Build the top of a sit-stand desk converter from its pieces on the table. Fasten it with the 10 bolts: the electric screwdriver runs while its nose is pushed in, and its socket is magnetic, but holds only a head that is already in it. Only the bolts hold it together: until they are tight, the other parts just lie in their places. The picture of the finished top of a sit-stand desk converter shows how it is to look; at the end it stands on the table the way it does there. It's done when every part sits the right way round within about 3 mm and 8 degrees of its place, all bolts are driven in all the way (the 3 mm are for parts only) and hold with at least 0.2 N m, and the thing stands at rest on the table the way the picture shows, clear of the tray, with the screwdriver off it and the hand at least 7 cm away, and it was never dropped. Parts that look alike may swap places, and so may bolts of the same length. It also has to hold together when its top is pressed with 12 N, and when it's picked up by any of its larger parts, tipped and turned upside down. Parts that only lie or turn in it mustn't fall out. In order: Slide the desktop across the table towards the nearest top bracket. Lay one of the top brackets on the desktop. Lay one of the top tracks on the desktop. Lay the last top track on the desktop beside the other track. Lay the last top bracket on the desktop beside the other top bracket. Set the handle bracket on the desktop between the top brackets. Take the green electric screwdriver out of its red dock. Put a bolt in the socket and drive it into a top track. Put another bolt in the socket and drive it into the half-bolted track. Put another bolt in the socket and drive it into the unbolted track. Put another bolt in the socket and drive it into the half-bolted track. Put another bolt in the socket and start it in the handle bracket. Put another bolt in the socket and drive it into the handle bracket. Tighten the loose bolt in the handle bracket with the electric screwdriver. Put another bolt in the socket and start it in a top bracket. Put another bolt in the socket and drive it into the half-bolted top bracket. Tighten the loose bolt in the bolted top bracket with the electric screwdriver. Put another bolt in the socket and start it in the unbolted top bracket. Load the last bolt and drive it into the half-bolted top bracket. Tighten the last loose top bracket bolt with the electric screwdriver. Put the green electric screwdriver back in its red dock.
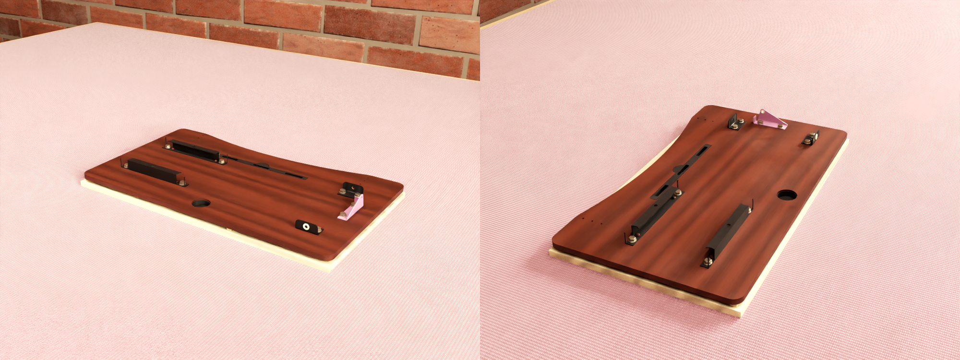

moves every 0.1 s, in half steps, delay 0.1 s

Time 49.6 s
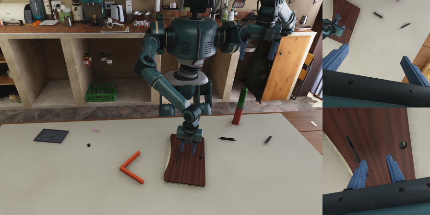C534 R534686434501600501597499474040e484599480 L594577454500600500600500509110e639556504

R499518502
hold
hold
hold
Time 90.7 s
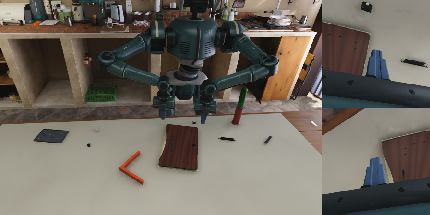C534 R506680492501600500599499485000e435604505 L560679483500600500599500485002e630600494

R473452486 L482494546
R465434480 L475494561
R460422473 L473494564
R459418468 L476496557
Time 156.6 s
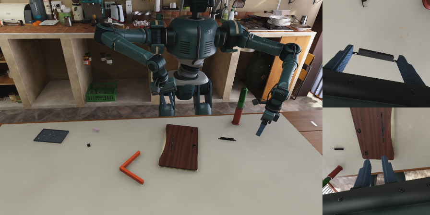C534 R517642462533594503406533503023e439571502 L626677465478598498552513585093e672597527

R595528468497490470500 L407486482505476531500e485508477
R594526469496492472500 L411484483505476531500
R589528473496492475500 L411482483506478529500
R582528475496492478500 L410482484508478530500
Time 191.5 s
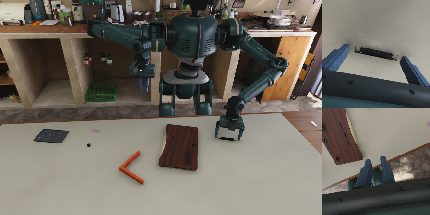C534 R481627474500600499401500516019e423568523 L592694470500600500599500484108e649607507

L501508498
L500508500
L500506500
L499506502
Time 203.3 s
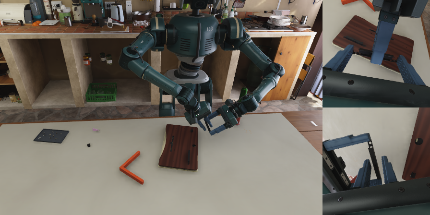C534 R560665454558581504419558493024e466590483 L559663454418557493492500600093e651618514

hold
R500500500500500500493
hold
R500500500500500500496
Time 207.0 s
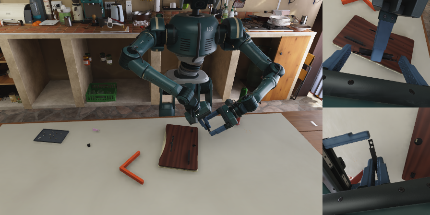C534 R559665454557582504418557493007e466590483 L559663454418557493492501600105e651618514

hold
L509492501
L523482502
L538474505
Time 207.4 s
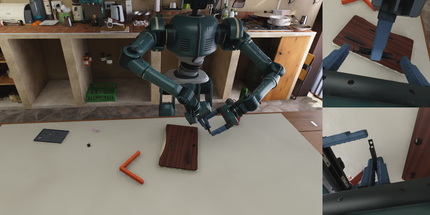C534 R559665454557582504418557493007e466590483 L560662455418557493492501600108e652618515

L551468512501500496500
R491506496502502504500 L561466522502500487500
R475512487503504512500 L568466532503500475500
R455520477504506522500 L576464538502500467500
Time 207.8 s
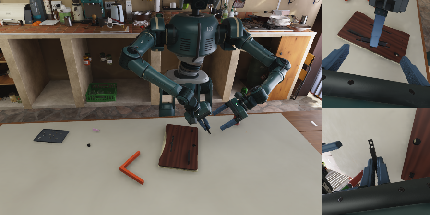C534 R558666454556583504417556494007e466590483 L572655458422563493491500600108e660612519

R436526469502510531500 L584460541504500464500
R427532464503512534500 L586462545504500464500
R425534460501512536500 L583464545504502464500
R425534460501514536500 L580464546504502464500
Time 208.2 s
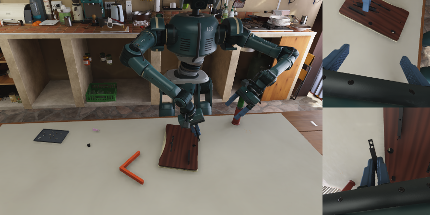C534 R545672447536593503407536502007e468586482 L589647467441581494491501600108e670600526

R425532460499514536500 L582462544504500464500
R424534462499512536500 L583462543505500462500
R422532461499512536500 L586462542505502462500
R439536468498510526500 L587460543504502464500
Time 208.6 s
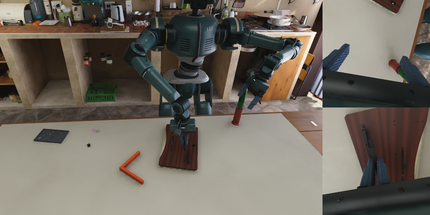C534 R528679439511599500401511511007e473585481 L607639476465594496491501600108e675591533

R465540480498506516500 L586458545504500464500e516466536
R484536491 L578460542505500466500
R497522498 L568466532505500469500
R498512499 L552476523503500475500
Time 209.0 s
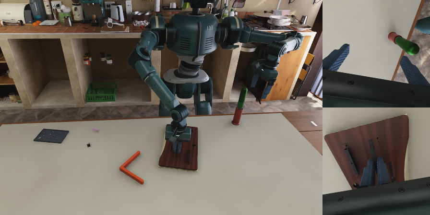C534 R521686435501600500401501515007e477589480 L624630485489599498491501600108e679584541

L535482516502502484500
L519488508501502491500
hold
hold
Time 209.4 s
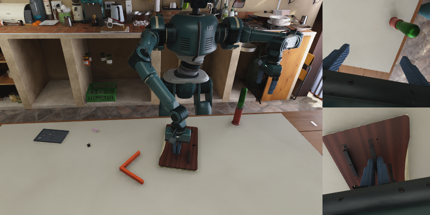C534 R521687435501600500401501515007e478590480 L631627488500600499492501600108e680582544

hold
hold
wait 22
R497504500500502500500
R494508501
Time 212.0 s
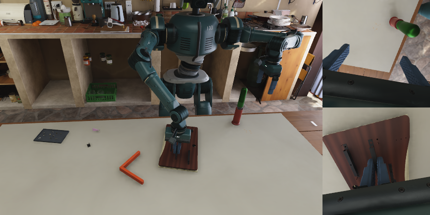C534 R521687435501600500401501515007e478590480 L631627488500600500492500600108e680582544

R492510501
R492508501
R492508501
R492510501
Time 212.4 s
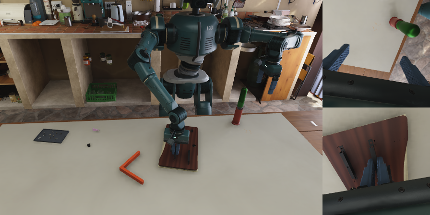C534 R520689435501600500401501516007e477591480 L631627488500600500492500600108e680582544

R494510501
R496510502
R498510503
R499510502
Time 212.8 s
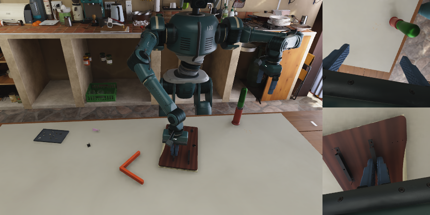C534 R519691435501600500401501516007e477592481 L631627488500600500492500600108e680582544

R500510500
R502508501
R502506501
R502506501
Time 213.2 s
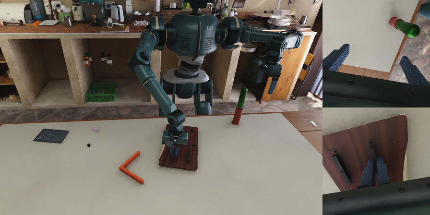C534 R518693436501600499401501516007e477593481 L631627488500600500492500600108e680582544

R500500500
hold
hold
hold
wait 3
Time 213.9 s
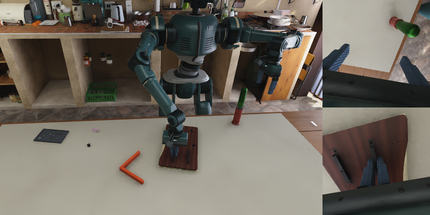C534 R519693436501600500401501516007e477593481 L631627488500600500492500600108e680582544

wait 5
R502500501
R503498502
hold
hold
hold
R502502501
hold
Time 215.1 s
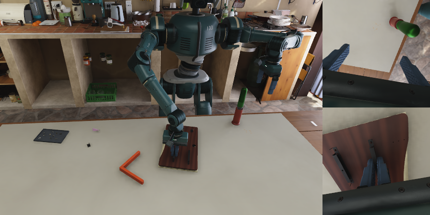C534 R519692436501600500401501516007e477593481 L630627488500600500492500600108e680582544

R500502500
hold
R498504499
hold
hold
R500504500
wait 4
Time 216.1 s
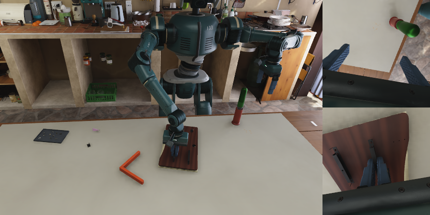C534 R519693436501600500401501516007e477593481 L631627488500600500492500600108e680582544

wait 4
R498502499
R497500498
hold
hold
R500502497
hold
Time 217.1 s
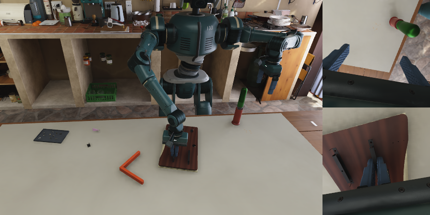C534 R519693436501600500401501516007e477593481 L630627488500600500492500600108e680582544

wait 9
R501502498500500500512
hold
hold
hold
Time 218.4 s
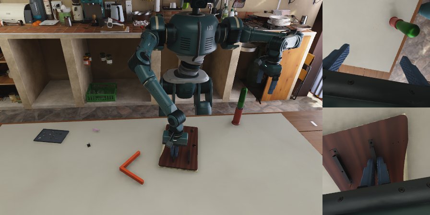C534 R519693436500600500401500516007e477594481 L630627488500600500492500600108e680582544

hold
R500502500
hold
hold
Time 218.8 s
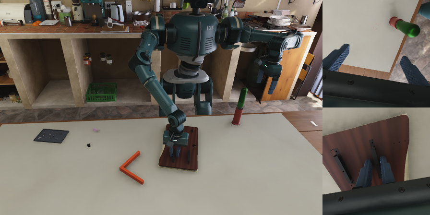C534 R519693435501600500401501516019e478594481 L631627488500600500492500600108e680582544

R497500500
R497486500
R497468500
R500460500
R502466501
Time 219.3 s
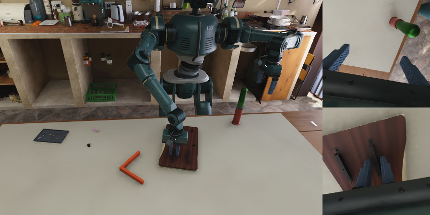C534 R518689435501600500401501516019e476591481 L630627488500600500492500600108e680582544

R501480498
R500494500
hold
hold
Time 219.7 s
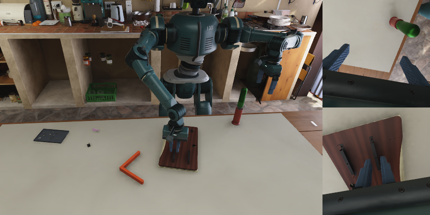C534 R519685436501600500401501516019e475588481 L630627488500600500492500600108e680582544

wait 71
R497492500
R494472501500498500500
R476466505500490500521
R446478510500476500500
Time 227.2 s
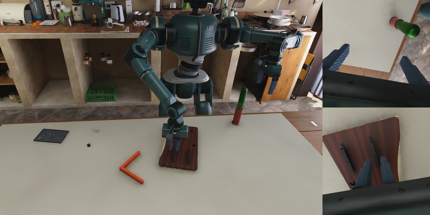C534 R518681436501600500401501514019e473586481 L631627488500600500492500600108e680582544

R418494515500466500500
R405498515500462500500e419502533
R403498514500462500500 Le500500500
R407500512500464500500
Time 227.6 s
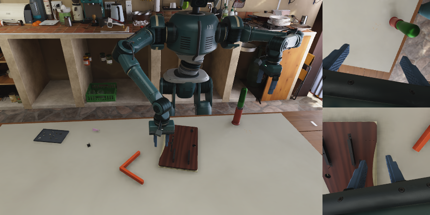C534 R500679439501600499401501490040e460584486 L630626488500600500492500600108e680582544

R411502514502464501500
R411496514500462500500e444488536
R409502520500462500500
R409504520500462500500
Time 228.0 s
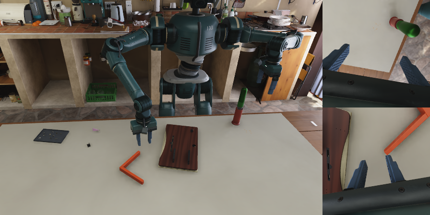C534 R481679442501600499407500463040e446584493 L631627488500600500492500600108e680583544

R407502519500462500500e448510549
R409498520500462500500
R410496519500464500500
R413498514502462501500
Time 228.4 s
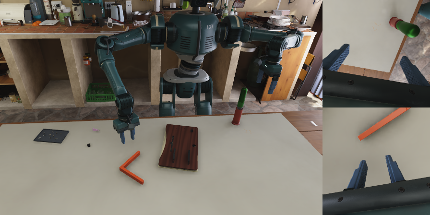C534 R461679446501600499421500439040e435584504 L630627488500600500492500600108e680582544

R412496513502462501500
R411496514500462500500
R408496518500462500500
R407496519500462500500
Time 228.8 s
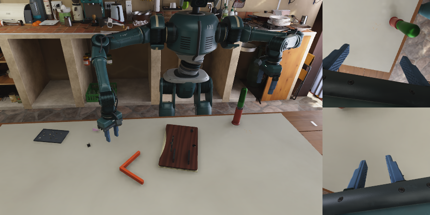C534 R442678449501600499441500419040e428585512 L630627488500600500492500600108e680582544

R407498519500462500500
R407500516500462500500
R412500513499464502500
R420498511499466502500
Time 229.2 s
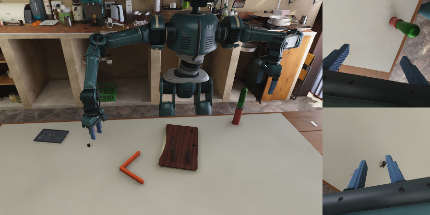C534 R422678453501600499465500406040e424586519 L630627488500600500492500600108e680582544

R437498511500472500500
R456498510500480500500
R475498507500488500500
R489498502
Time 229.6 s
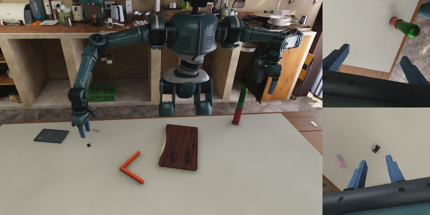C534 R410678455501600499483499401040e423587521 L630627488500600500492500600108e680582544

hold
hold
hold
hold
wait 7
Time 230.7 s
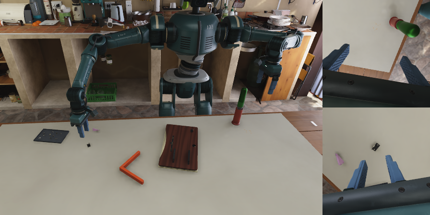C534 R409677456501600499484499401040e423587521 L631627488500600500492500600108e680582544

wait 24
R501502498500510500500
R501506498500528500500
R503508500500544500500
R502510501500558500500
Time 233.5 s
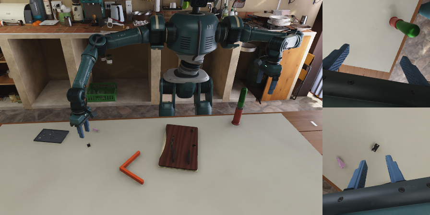C534 R410678455501600499471499404040e423587521 L631627488500600500492500600108e680582544

R502512501500564500500
R501512498500566500500
R501512498502566501500
R503514500502566501500
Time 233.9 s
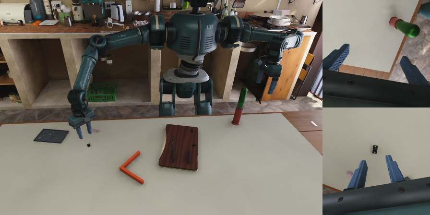C534 R410681455501600499430500428040e423588520 L630627488500600500492500600108e680582544

R504514501500566500500
R504514501500566500500
R504512501500566500500
R502512501499566502500e503496492
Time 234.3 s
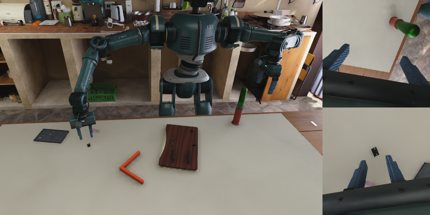C534 R411684455500600500405500470040e424589519 L630627488500600500492500600108e680582544

R502512501499566502500
R503510500500566500500
R502512501500566500500
R500512500500566500500
